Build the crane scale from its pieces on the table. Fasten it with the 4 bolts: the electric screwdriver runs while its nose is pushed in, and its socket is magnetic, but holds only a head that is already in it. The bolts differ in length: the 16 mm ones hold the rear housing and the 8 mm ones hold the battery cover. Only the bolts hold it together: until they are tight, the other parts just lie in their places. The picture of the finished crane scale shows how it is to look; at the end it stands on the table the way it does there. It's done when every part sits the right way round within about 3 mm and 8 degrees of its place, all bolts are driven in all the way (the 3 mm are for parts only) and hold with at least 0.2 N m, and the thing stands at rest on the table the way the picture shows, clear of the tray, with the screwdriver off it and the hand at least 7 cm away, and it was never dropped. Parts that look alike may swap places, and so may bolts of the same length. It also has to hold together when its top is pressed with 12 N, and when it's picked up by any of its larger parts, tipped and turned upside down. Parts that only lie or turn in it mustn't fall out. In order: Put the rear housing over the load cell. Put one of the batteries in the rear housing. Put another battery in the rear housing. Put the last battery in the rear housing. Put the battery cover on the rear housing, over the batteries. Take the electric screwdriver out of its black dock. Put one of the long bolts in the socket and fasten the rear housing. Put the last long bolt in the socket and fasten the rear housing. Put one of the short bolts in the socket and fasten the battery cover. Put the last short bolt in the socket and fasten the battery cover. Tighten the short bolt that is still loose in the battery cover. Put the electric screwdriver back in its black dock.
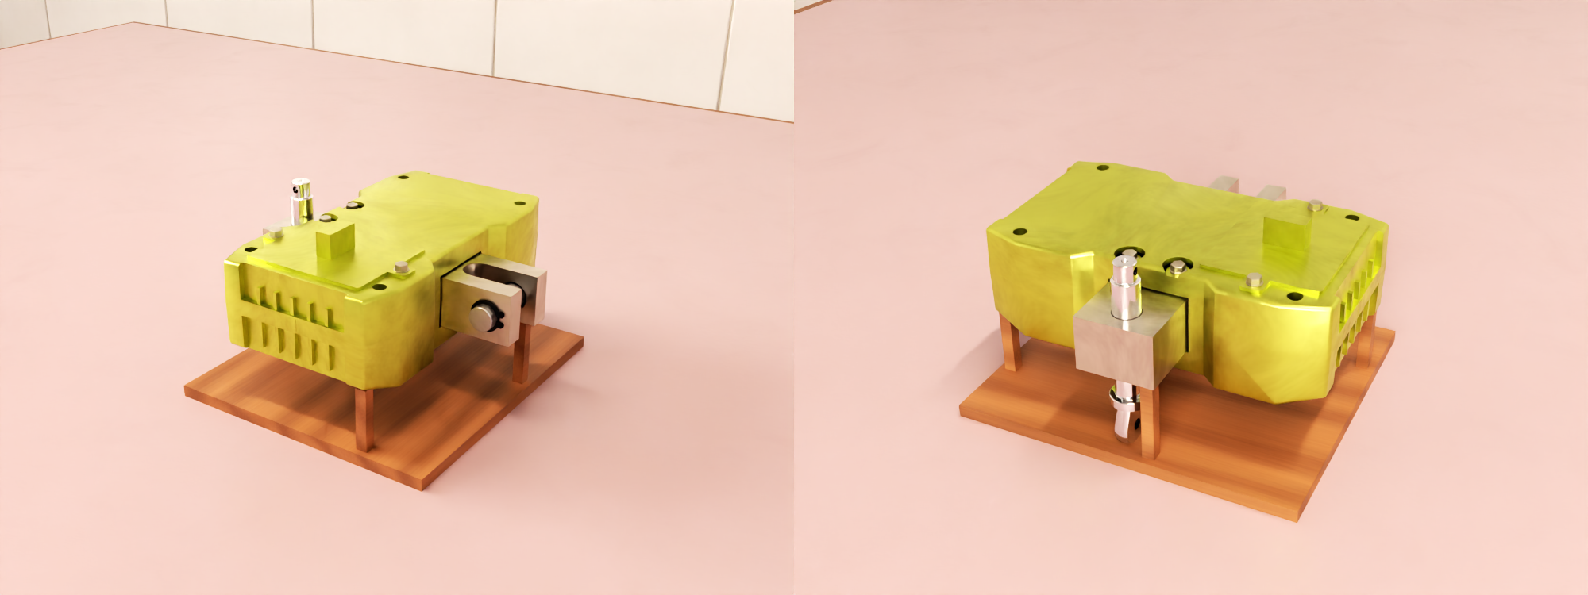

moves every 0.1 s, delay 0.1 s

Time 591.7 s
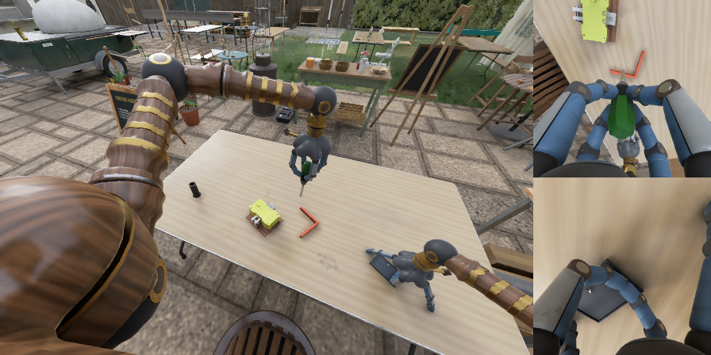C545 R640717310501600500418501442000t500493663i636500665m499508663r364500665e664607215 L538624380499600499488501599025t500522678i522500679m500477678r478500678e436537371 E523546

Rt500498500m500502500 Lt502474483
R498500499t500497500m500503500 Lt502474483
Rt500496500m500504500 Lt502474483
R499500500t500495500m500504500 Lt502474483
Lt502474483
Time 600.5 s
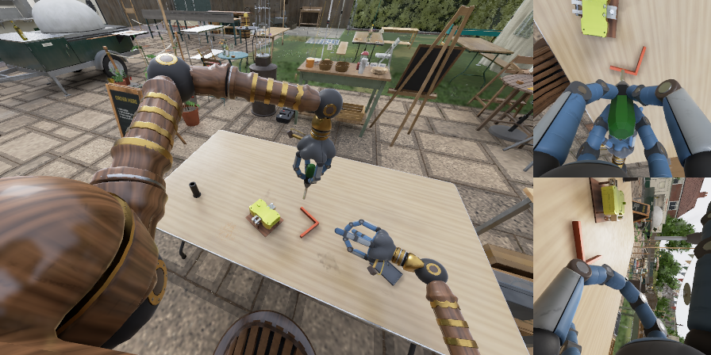C545 R582675345427521565542439567000t500493662i638500664m500508663r360500663e618659195 L543625376499600499488501599025t500522678i522500679m500477678r478500678e442537372 E523546

R485502507491502530500 L536502465t502473483
R484501508492500529500e488510514 L534501465501500500500t502473483e541502498
R484501509492499528500e489509516 L531500467t502473483
R487501507493499524500 L526501473t502473483
R489500504495499518500 L518503481t503473483
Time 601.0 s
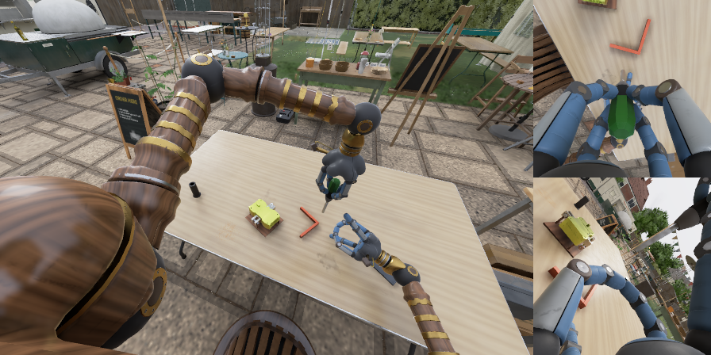C545 R573675350425490566566483573000t500493662i638500664m500508663r360500663e613663200 L562627358498600500488500599025t500522678i522500679m500477678r478500678e462537371 E523546

R493499502497499511500 L510504489t503473483e515505499
R496499501499499505500 L506505493t503473483
R497499500 L504507494t503473483
L503507494t503473483
R498499499 L503505496t503473483
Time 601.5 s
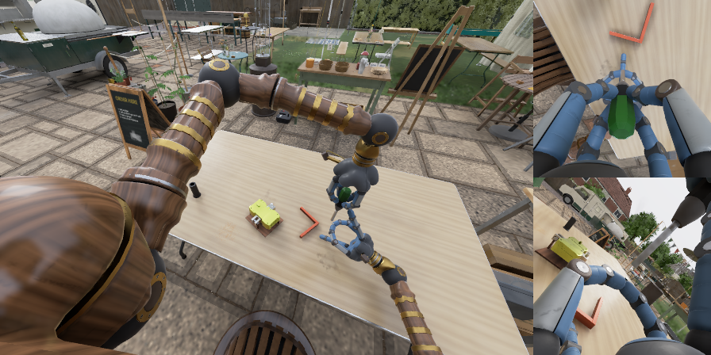C545 R570675351427479565567500574000t500493662i638500664m500508663r360500663e608666203 L569631352498600500488500599025t500522678i522500679m500477678r478500678e470540371 E523546

Rm501498498 L501502497t503473483
L500500498t503473483
L499499499t503473483i461500472r538500474
Lt503473483
Lt503473483
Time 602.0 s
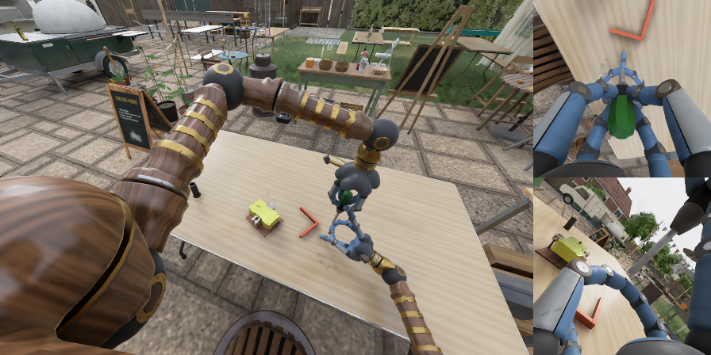C545 R570675351427480565567500574000t500493662i638500664m501508663r360500663e607666203 L570633351498600500488500599025t500522678i522500679m500477678r478500678e471541371 E523546

Rm500498499 Lt502473482r538499473
Lt502473482
Lt502473483
Lt502473483
Lt502473483i461501472
Lt502473483
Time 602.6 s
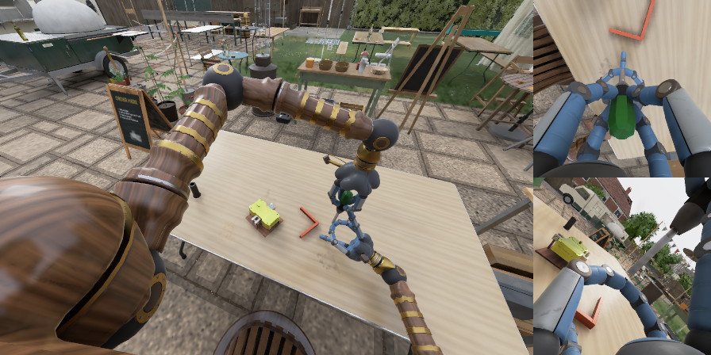C545 R570675351427480565567500574000t500493662i638500664m501508663r360500663e607666203 L570633351498600500488500599025t500522678i522500679m500477678r478500678e471541371 E523546

Lt502473483
Lt502473483
Lt502473483
Rm499498498 Lt502473483
Lt502473483
Lt502473483
Lt502473482
Rm500498499 Lt502473482m500538473
Lt502473483
